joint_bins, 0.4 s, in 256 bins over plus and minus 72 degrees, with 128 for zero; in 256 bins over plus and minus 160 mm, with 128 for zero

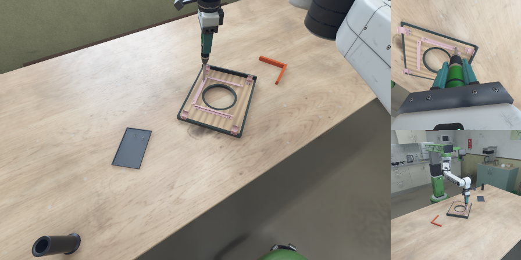R joints 39 87 -95 39 -87 84 -66, 971 -171 181, 1 1 -100, 91 -41 0, 31. Torso joints 414. Base. Head -31 59. Camera 500 160 560, 44 -27 -86, -52 -85 0

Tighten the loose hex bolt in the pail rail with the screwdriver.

128 128 128 128 128 128 128 0 128 128 128 128 128 128
